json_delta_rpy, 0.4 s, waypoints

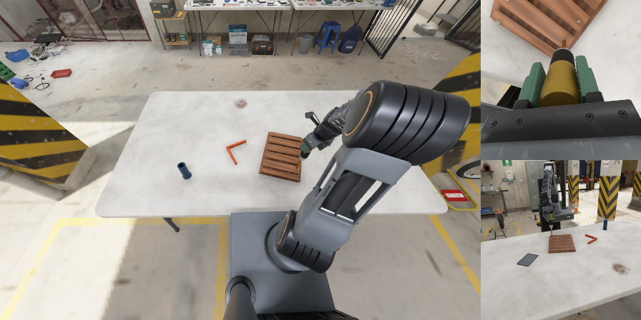R 441 -148 217, 20 11 -97, 47 -88 0, 38. Base. Camera 10 165 774, 55 -2 -83, -3 -100 0

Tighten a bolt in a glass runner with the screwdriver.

{"arm": {"position": {"x": 0.9, "y": 0.0, "z": -2.1}, "rotation": {"roll": -0.2, "pitch": -0.4, "yaw": 0.0}, "grip": 0.30}}
